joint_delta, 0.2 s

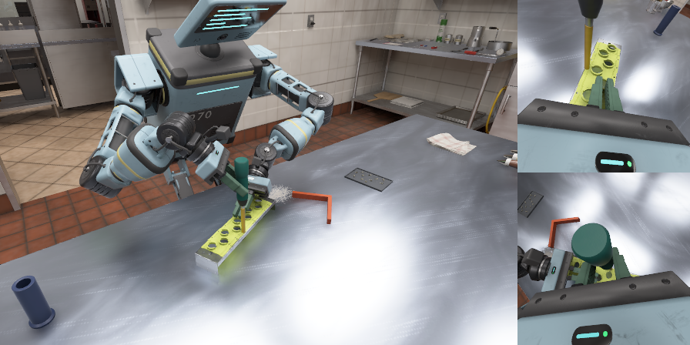R joints 80 38 -28 105 69 -82 -8, 599 -186 190, 46 55 -70, 77 -64 0, 29. L joints 109 11 -104 93 16 -26 -111, 543 -166 65, 45 -78 -45, -87 -50 0, 7. Torso joints 352. Base. Camera 1145 -542 601, -70 52 -49, 60 80 0

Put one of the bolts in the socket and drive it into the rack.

R498499497496497501498471 L502496493494507501499502
